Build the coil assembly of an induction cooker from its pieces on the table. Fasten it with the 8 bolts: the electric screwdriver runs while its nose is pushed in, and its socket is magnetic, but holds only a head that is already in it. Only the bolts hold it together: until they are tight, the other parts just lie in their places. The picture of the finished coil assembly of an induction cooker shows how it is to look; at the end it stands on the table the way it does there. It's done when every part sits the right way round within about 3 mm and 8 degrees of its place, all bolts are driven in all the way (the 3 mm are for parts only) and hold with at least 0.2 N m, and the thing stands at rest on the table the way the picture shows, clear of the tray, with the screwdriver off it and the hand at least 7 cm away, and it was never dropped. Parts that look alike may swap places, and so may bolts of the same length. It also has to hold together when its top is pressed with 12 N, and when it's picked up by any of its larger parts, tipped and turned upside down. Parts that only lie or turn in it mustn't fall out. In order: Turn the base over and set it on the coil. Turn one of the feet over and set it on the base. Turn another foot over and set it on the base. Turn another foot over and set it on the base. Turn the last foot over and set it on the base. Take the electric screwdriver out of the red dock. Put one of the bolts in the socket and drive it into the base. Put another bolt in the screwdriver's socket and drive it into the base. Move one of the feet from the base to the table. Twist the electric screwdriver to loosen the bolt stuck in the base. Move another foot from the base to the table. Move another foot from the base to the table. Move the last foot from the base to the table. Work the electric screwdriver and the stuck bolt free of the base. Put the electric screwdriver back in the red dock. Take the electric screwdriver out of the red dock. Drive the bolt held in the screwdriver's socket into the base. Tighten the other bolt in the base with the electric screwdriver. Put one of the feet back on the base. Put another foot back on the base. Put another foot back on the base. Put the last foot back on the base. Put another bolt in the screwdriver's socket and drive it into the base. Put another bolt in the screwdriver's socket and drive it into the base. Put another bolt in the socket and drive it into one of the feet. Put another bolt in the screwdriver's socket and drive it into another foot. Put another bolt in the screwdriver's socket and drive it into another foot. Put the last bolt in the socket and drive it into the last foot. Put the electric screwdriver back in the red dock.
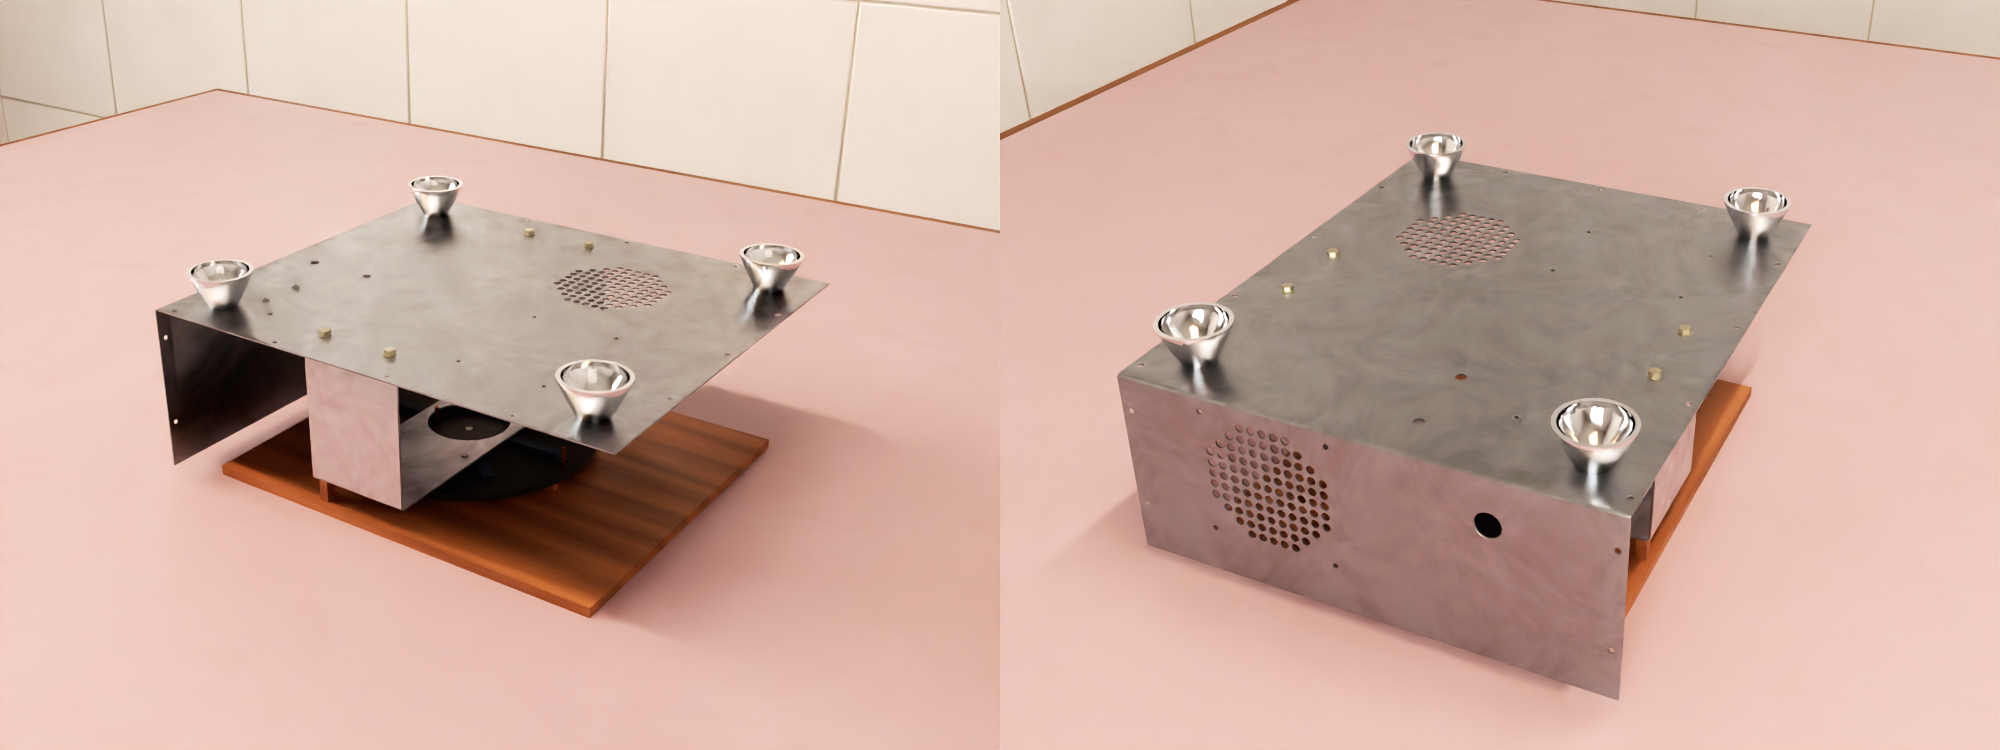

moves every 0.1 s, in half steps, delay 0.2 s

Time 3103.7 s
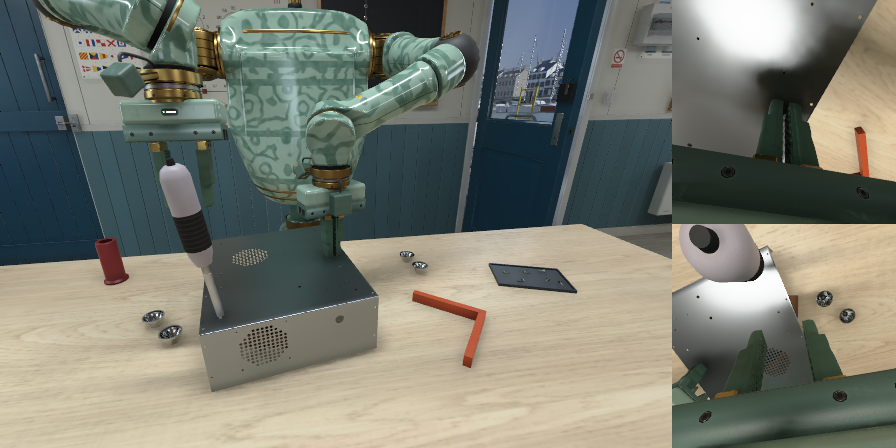C521 R453532349502600491401501484036e396458395 L499565380500600499589501546005e557482414

hold
hold
hold
hold
hold
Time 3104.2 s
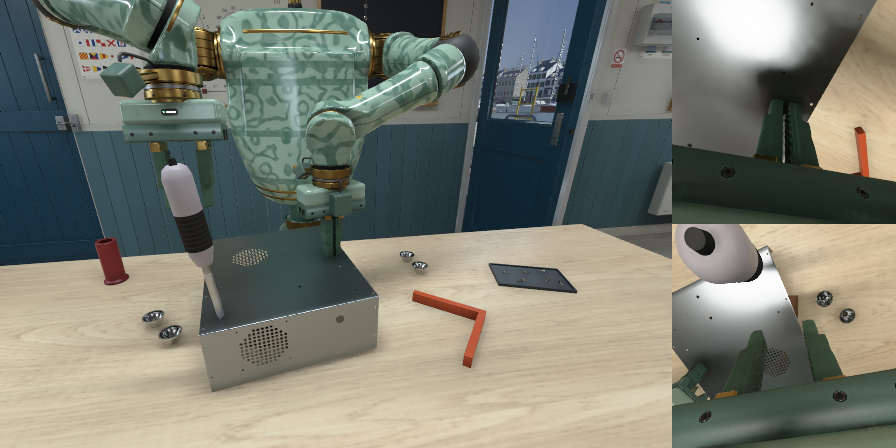C521 R453532349502600491401501484036e396458395 L499565380500600499589501546005e557482414

hold
hold
hold
hold
hold
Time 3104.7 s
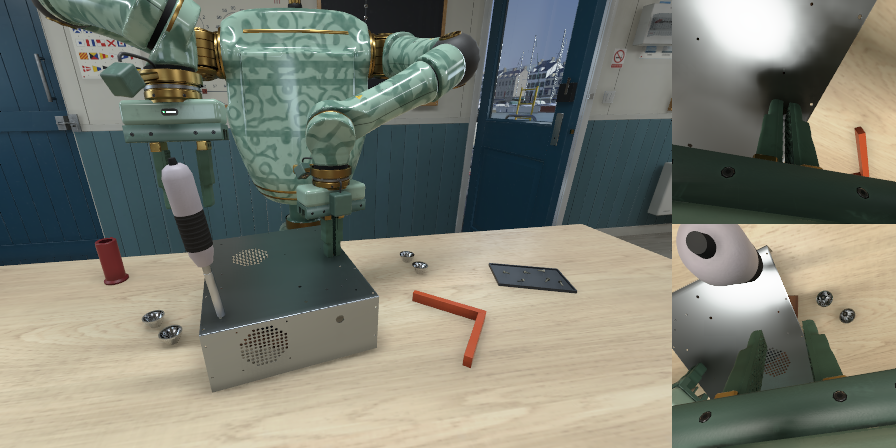C521 R453532349502600491401501484036e396458395 L499565380500600499589501546005e557482414

hold
hold
hold
hold
hold
